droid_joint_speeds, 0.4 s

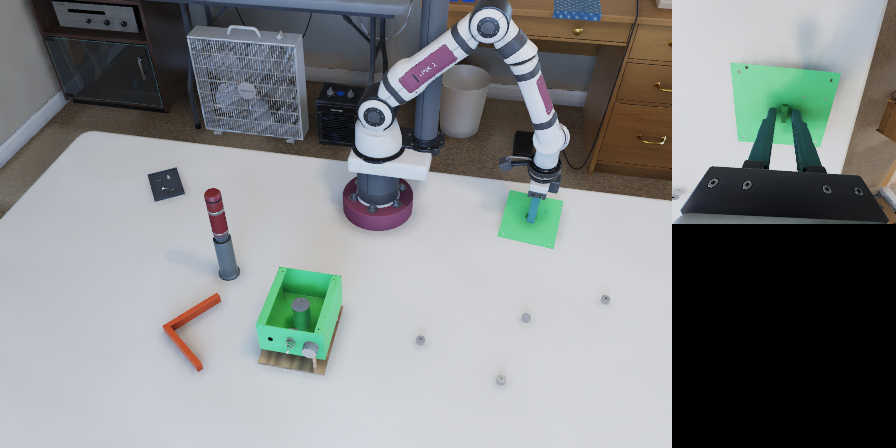R joints -87 38 115 14 32 -23, -18 363 792, -17 1 -98, -98 13 17, 22. Camera 1150 214 1787, -71 -20 -68, -24 97 -3

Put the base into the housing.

[0.00, 0.01, 0.03, 0.08, -0.06, -0.05, 0.73]
